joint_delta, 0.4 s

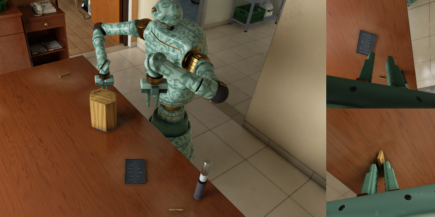R joints 80 57 -102 124 -141 87 -20, 372 -238 24, 0 0 -100, 91 -41 0, 14. L joints 116 66 -80 111 -130 142 -126, 429 332 342, 0 0 -100, -87 49 0, 24. Torso joints 279. Base. Camera 1064 1143 1133, -51 -59 -62, -80 60 9

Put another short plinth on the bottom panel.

R495497498499496497502503 L500500499500499501500500 B500500500
